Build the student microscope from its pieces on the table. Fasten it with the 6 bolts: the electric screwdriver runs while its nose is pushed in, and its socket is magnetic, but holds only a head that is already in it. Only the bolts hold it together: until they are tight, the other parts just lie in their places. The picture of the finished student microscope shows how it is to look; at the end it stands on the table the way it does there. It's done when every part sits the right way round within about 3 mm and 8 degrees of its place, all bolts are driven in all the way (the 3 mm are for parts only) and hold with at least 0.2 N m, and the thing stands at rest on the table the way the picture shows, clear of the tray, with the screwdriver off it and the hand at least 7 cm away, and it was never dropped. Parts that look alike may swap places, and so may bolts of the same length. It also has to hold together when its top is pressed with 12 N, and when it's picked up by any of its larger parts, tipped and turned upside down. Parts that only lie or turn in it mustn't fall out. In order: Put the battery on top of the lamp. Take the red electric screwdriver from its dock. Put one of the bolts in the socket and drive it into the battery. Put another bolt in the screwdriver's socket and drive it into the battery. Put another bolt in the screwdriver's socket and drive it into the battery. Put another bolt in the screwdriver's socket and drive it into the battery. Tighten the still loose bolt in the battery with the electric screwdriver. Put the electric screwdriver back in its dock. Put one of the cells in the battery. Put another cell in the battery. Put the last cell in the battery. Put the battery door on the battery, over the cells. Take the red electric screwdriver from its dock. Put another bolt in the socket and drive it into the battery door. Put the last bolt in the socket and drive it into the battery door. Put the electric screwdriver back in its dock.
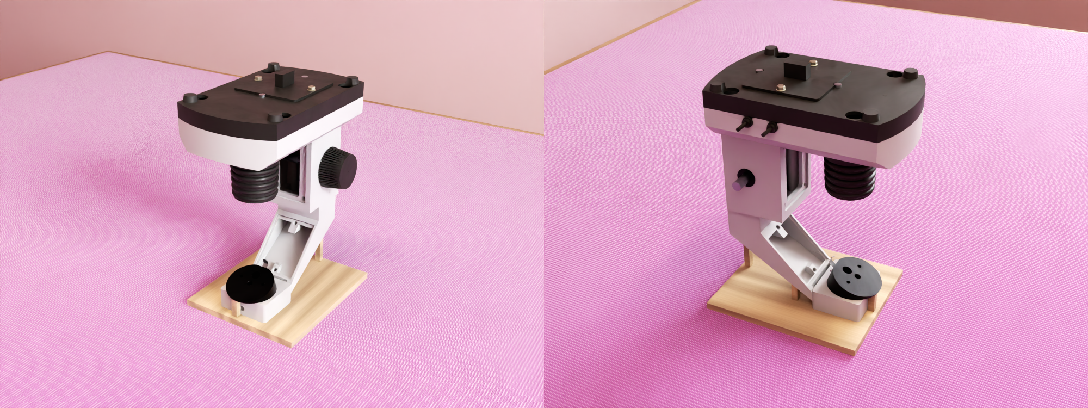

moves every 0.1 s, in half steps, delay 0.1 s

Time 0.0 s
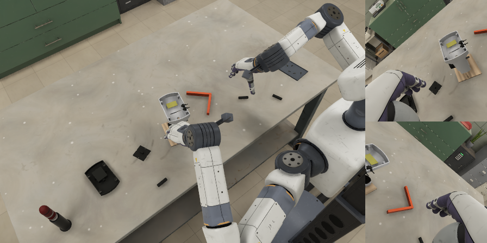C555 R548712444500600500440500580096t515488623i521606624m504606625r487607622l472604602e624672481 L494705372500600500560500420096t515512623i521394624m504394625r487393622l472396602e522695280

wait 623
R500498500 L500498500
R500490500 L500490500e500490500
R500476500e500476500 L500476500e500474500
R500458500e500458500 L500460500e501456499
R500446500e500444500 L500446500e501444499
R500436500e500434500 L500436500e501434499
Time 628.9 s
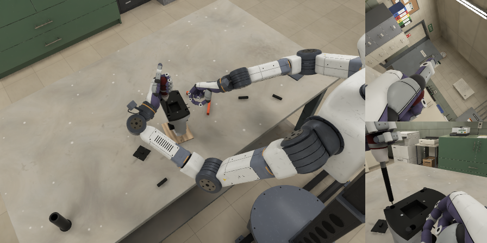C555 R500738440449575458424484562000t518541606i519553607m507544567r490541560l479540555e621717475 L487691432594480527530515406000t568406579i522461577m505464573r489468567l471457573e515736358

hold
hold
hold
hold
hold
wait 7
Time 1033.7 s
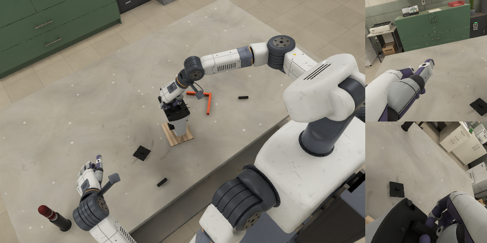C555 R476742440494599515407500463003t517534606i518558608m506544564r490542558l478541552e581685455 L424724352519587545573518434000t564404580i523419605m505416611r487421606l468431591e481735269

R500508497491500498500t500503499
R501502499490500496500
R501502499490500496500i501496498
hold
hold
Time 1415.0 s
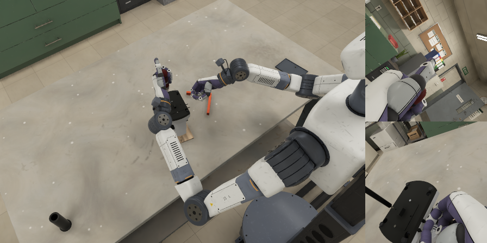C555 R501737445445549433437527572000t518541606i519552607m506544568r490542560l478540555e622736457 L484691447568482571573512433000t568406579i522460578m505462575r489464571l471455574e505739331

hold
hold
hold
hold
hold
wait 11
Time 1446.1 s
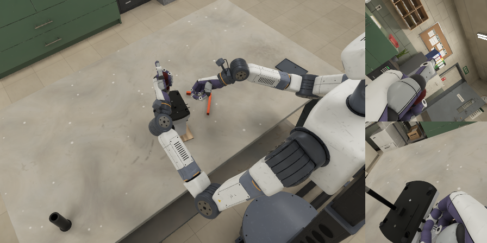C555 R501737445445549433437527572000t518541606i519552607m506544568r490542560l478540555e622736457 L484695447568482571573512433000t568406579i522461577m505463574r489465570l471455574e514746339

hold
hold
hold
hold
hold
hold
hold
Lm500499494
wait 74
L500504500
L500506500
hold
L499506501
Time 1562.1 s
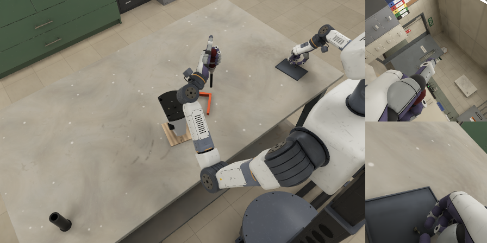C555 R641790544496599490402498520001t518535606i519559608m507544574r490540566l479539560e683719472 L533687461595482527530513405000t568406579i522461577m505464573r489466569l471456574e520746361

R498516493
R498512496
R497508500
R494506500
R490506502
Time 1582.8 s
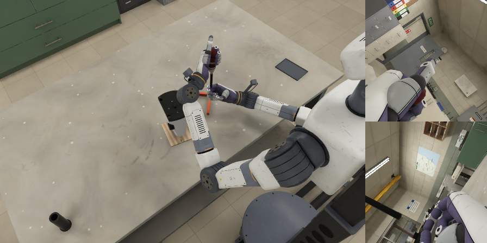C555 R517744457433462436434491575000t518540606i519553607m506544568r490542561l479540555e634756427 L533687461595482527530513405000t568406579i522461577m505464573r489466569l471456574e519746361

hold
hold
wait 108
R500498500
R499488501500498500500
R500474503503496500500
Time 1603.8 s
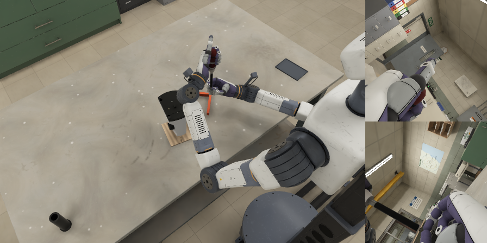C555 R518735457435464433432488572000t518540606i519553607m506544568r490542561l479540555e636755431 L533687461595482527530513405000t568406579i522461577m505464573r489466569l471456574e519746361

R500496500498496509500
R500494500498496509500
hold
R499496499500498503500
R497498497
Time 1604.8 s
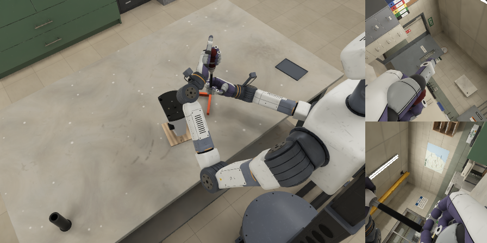C555 R517734457438462431430486570000t518540606i519553607m506544568r490542561l479540555e634754433 L533687461595482527530513405000t568406579i522461577m505464573r489466569l471456574e519746361

R503498500504500490500
R503498500504500487500i500499500 Lm500499494
R503500503504500490500 L501498501r499499495
R501504501
R500508500501500499500
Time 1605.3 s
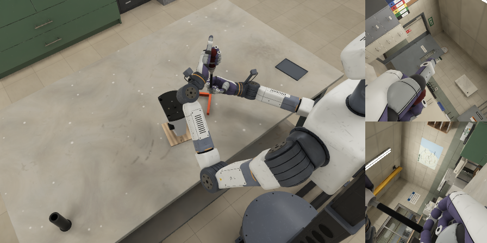C555 R518734457436469430429490570000t518540606i519553607m506544568r490542561l479540555e638754437 L533687461595482527530513405000t568406579i522461577m505464573r489467569l471456574e519746361

R499512499 Lr500499495
R499522499
R501534499
R503544500
R501546499
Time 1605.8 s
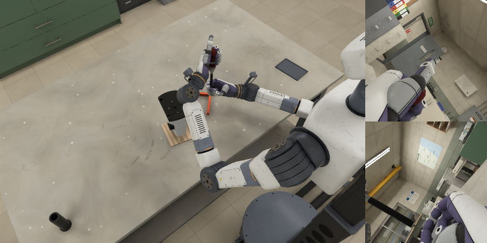C555 R518740457436469430429490570000t518541605i519553607m506544568r490542561l479540555e636754434 L533686461595482527530513405000t568406579i522461577m505464573r489467569l471456574e519746361

R500486500
hold
R500470500
hold
hold
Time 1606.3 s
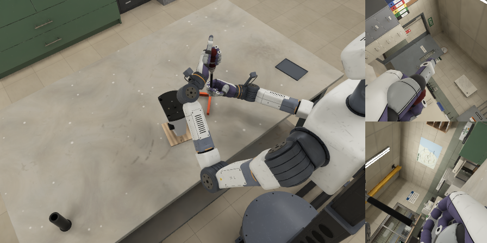C555 R517739457436469430429490570000t518541605i519553607m506544568r490542561l479540555e637754434 L533686461595482527530513405000t568406579i522461577m505464573r489467569l471456574e520746361

hold
hold
hold
hold
R500502500
R500518500
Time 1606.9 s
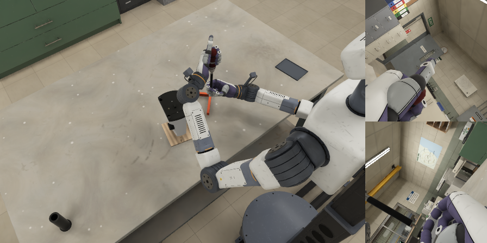C555 R517739457436469430429490570000t518541605i519553607m506544568r490542561l479540555e637754434 L533687461595482527530513405000t568406579i522461577m505464573r489467569l471456574e520746361

R501540501
R503540500
hold
hold
hold
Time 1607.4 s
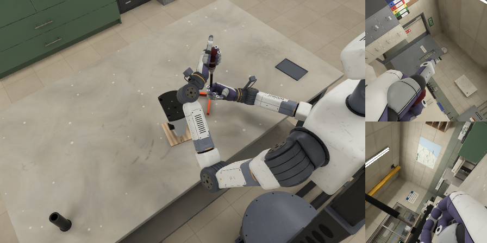C555 R518745457436469430429490570000t518541605i519553607m506544568r490542561l479540555e635755432 L533686461595482527530513405000t568406579i522461577m505464573r489467569l471456574e520746361

hold
hold
hold
R500500500
hold
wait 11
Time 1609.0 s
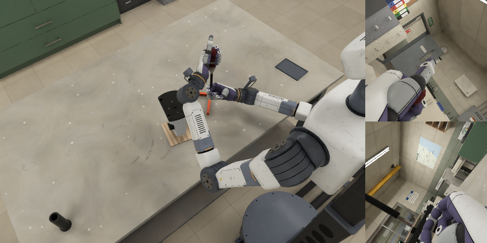C555 R518745457436469430429490570000t518541605i519553607m506544568r490542561l479540555e635755432 L533687461595482527530513405000t568406579i522461577m505464573r489467569l471456574e520746361

hold
hold
hold
hold
hold
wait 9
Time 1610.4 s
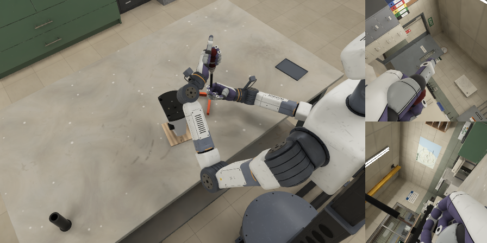C555 R518745457436469430429490570000t518541605i519553607m506544568r490542561l479540555e635755432 L533687461595482527530513405000t568406579i522461577m505464573r489467569l471456574e520746361

hold
hold
hold
hold
hold
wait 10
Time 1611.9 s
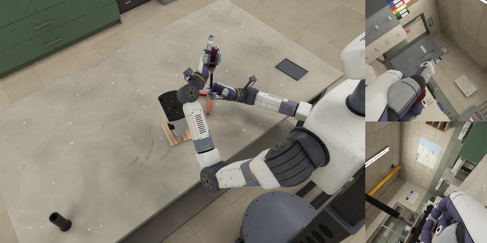C555 R518745457436469430429490570000t518541605i519553607m506544568r490542561l479540555e635755432 L533687461595482527530513405000t568406579i522461577m505464573r489467569l471456574e520746361

hold
hold
hold
hold
hold
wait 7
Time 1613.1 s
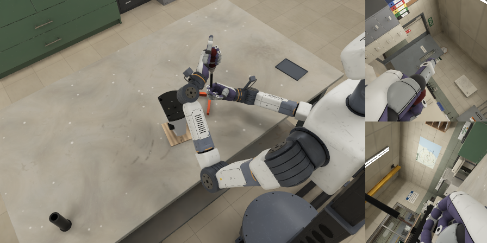C555 R518745457436469430429490570000t518541605i519553607m506544568r490542561l479540555e635755432 L533687461595482527530513405000t568406579i522461577m505464573r489467569l471456574e520746361

hold
hold
hold
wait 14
R500504500503498494500 L493494496500494500500
R497508500506496487500 L480486493500484500500
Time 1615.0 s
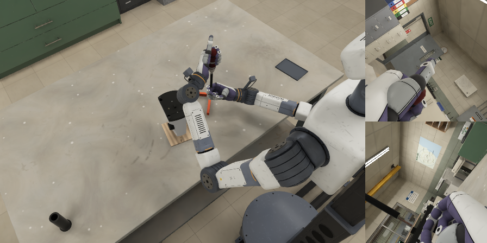C555 R518745457436469430429490570000t518541605i519553607m506544568r490542561l479540555e635754433 L533686461594482527530513405000t568406579i522461577m505464573r489467569l471456574e520746361

R496508502513492479500 L454486485499474501500
R492504500516490474500e523474570 L425490478499466501500
R487496502518488468500 L399500471500462500500
R484490499519488466500 L389506468500462500500
R484482499519488466500 L391512466500464500500m500499494
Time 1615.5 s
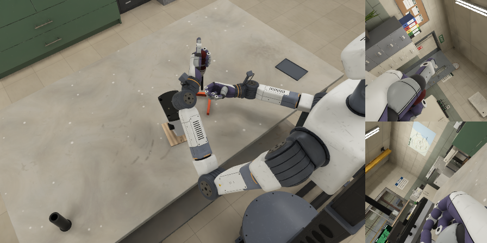C555 R516746457437490423423498563000t518541605i519553607m506544568r490542561l479540555e640748449 L517685457585482549552513415000t568406579i522461577m505464573r489467568l471456574e517746351

R483480498519488466500 L395518467500464500500
R483478501519488466500 L418526475500466500500
R483478501519488466500 L448530483500474500500
R484480499519486466500 L477524493500484500500
R487482499519486466500
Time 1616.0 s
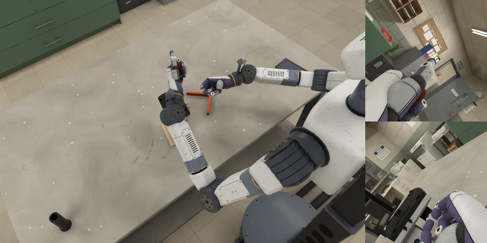C555 R512743456446519418418510556000t518541605i519553607m506544568r490542561l479540555e638729470 L496690452570481569572513432000t568406579i522461577m505464572r489467568l471456574e518749343

R492486500520488469500
R496492502516492474500
R499496501510494482500
hold
hold
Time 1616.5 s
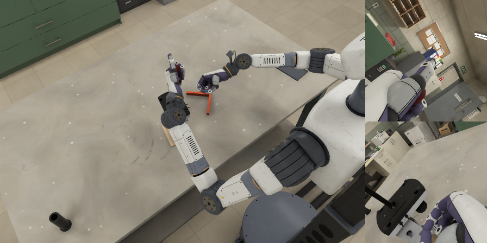C555 R511741457459539418417521552000t518541605i519553607m506544568r490542561l479540555e634717477 L496691452568481571573513433000t568406579i522461577m505464572r489467568l471456574e519749343

hold
hold
hold
hold
hold
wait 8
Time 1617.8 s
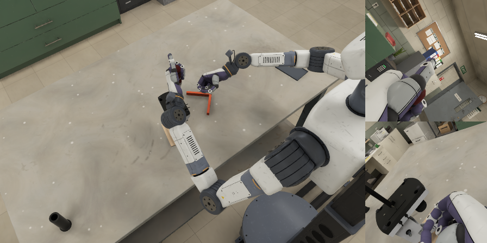C555 R511741457459539417417521551000t518541605i519553607m506544568r490542561l479540555e634717477 L496691452568481571573513433000t568406579i522461577m505464572r489467568l471456574e519749343

hold
hold
hold
hold
hold
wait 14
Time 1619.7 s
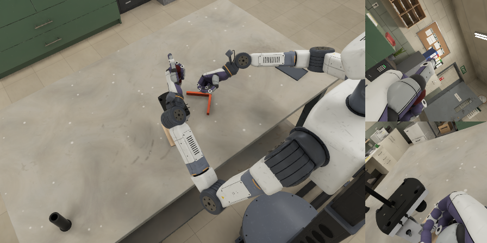C555 R511741457459539417417521551000t518541605i519553607m506544568r490542561l479540555e634717477 L496691452568481571573513433000t568406579i522461577m505464572r489467568l471456574e519749343

hold
hold
hold
hold
hold
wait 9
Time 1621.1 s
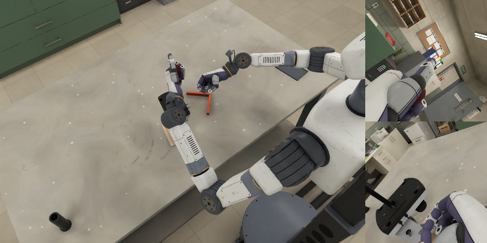C555 R511741457459539417417521551000t518541605i519553607m506544568r490542561l479540555e634717477 L496691452568481571573513433000t568406579i522461577m505464572r489467568l471456574e519749343

hold
hold
hold
hold
hold
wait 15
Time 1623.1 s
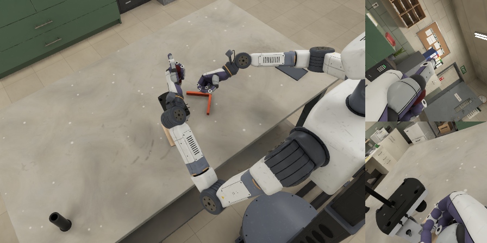C555 R511741457459539417417521551000t518541605i519553607m506544568r490542561l479540555e634717477 L496691452568481571573513433000t568406579i522461577m505464572r489467568l471456574e519749343

hold
hold
hold
hold
hold
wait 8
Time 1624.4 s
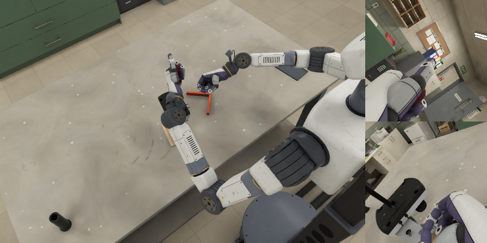C555 R511741457459539417417521551000t518541605i519553607m506544568r490542561l479540555e634717477 L496691452568481571573513433000t568406579i522461577m505464572r489467568l471456574e519749343

hold
hold
hold
hold
hold
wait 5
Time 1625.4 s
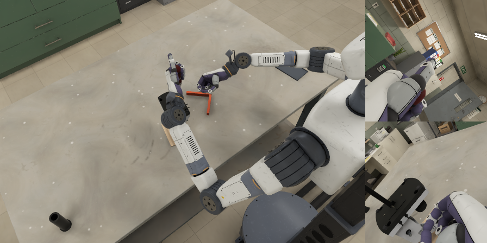C555 R511741457459539417417521551000t518541605i519553607m506544568r490542561l479540555e634717477 L496691452568481571573513433000t568406579i522461577m505464572r489467568l471456574e519749343

hold
hold
hold
hold
hold
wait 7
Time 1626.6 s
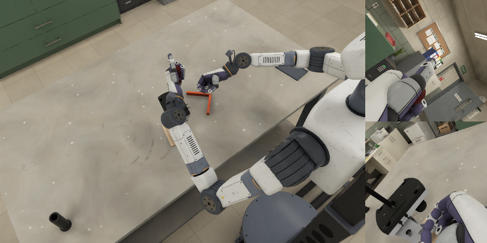C555 R511741457459539417417521551000t518541605i519553607m506544568r490542561l479540555e634717477 L496691452568481571573513433000t568406579i522461577m505464572r489467568l471456574e519749343

hold
hold
hold
hold
hold
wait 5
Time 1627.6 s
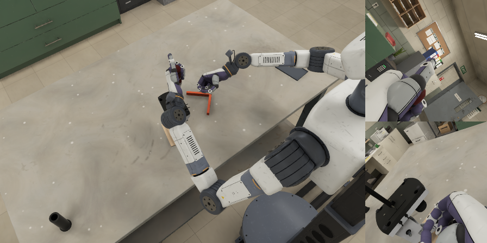C555 R511741457459539417417521551000t518541605i519553607m506544568r490542561l479540555e634717477 L496691452568481571573513433000t568406579i522461577m505464572r489467568l471456574e519749343

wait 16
L500500500
L501504499
L504510498
L504510498
L503508500
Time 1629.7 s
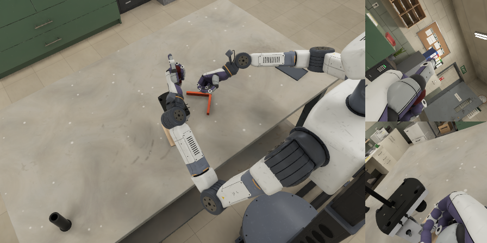C555 R511741457459539417417521551000t518541605i519553607m506544568r490542561l479540555e634717477 L496692452568481571573513433000t568406579i522461577m505464572r489467568l471456574e520749343

hold
hold
L501500499
L501502499
hold
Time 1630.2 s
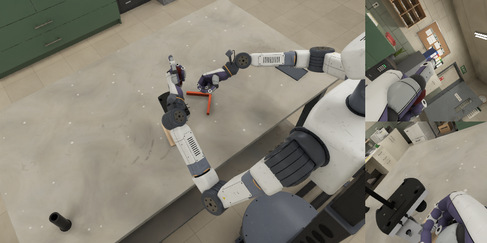C555 R511741457459539417417521551000t518541605i519553607m506544568r490542561l479540555e634717477 L497693452568481571573513433000t568406579i522461577m505464572r489467568l471456574e520750343

L500500500
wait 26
L500498500
hold
L500498503
hold
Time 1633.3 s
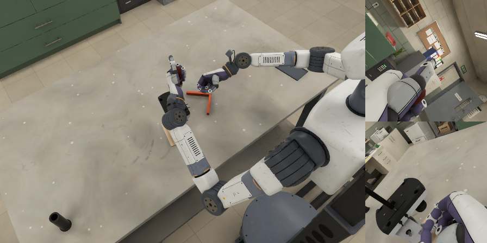C555 R511741457459539417417521551000t518541605i519553607m506544568r490542561l479540555e634717477 L497693452568481571573513433000t568406579i522461577m505464572r489467568l471456574e520750343

L500498503
L500500503
L497500503
L497500500
L497500497
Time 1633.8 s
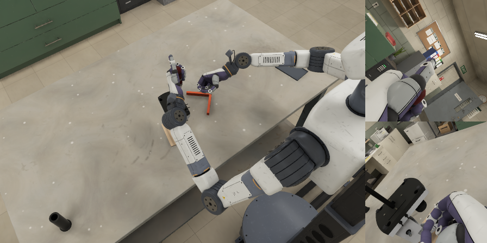C555 R511741457459539417417521551000t518541605i519553607m506544568r490542561l479540555e634717477 L496693453568481571573513433000t568406579i522461577m505464572r489467568l471456574e520749343

L498502496
hold
L501500499
L503500500
hold
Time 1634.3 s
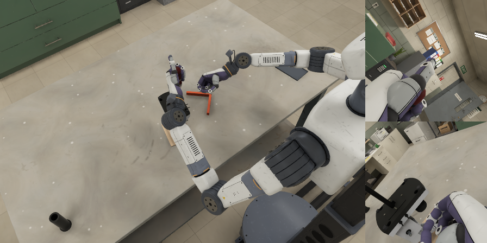C555 R511741457459539418417521551000t518541605i519553607m506544568r490542561l479540555e634717477 L496693452568481571573513433000t568406579i522461577m505464572r489467568l471456574e520750343

L501500501
hold
hold
L499500501
hold
hold
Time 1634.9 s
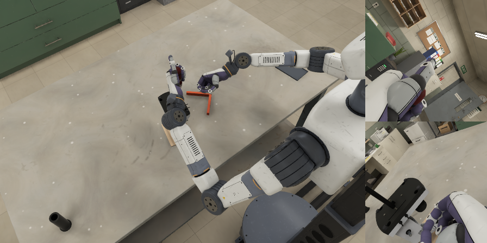C555 R511741457459539417417521551000t518541605i519553607m506544568r490542561l479540555e634717477 L496694452568481571573513433000t568406579i522461577m505464572r489467568l471456574e520750343

L500500497r500499495
Lm500499494
Ll500501498
L501500499
L503502500
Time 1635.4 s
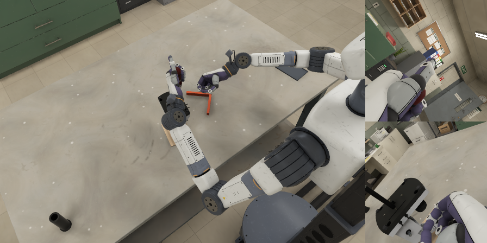C555 R511741457459539417417521551000t518541605i519553607m506544568r490542561l479540555e634717477 L496694452568481571573513433000t568406579i522461577m505465572r489467568l471456574e520750343

hold
L501502501
hold
hold
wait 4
Le490496491
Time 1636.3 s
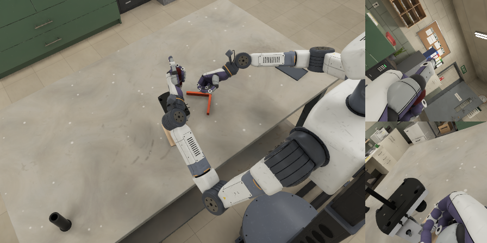C555 R511741457459539417417521551000t518541605i519553607m506544568r490542561l479540555e634717477 L496694452568481571573513433000t568406579i522461577m505465572r489467568l471456573e521750343

Re499492504
hold
hold
hold
hold
hold
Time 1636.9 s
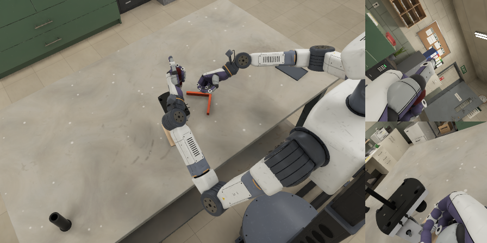C555 R511741457459539417417521551000t518541605i519553607m506544568r490542561l479540555e634716478 L496694452568481571573513433000t568406579i522461577m505465572r489467568l471456573e519749342

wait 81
L500500500
L500502500
L500504500
L500504500
L501506501
L501508501
hold
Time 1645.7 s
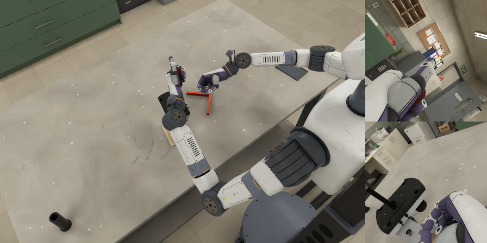C555 R511741456459539418417521551000t518541605i519553607m506544568r490542561l479540555e634716478 L497695452568482571573513433000t568406579i522461577m505465572r489467568l471456574e520749342

L499508501
hold
hold
L497506500
hold
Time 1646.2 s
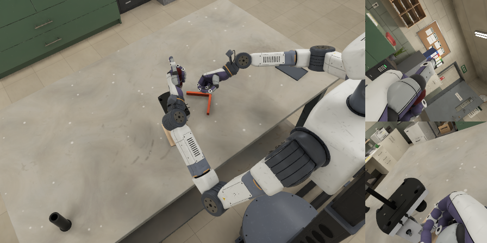C555 R511741456459539418417521551000t518541605i519553607m506544568r490542561l479540555e634716478 L497695452568482571573513433000t568406579i522461577m505465572r489467568l471456574e520750342

hold
L499508501
hold
hold
hold
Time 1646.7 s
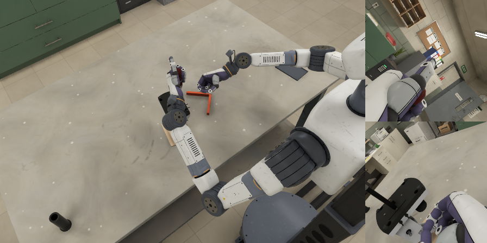C555 R511741456459539418417521551000t518541605i519553607m506544568r490542561l479540555e634716478 L497695452568482571573513433000t568406579i522461577m505465572r489467568l471456574e520750342

hold
hold
L497508500
hold
L497510500
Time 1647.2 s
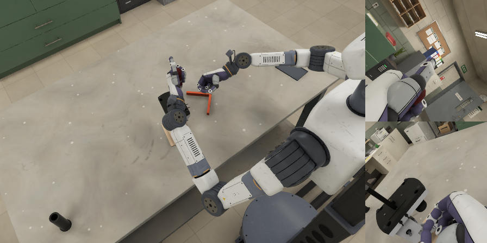C555 R511741456459539418417521551000t518541605i519553607m506544568r490542561l479540555e634716478 L496695452568482571573513433000t568406579i522461577m505465572r489467568l471456574e520750342

hold
hold
hold
L499508501
hold
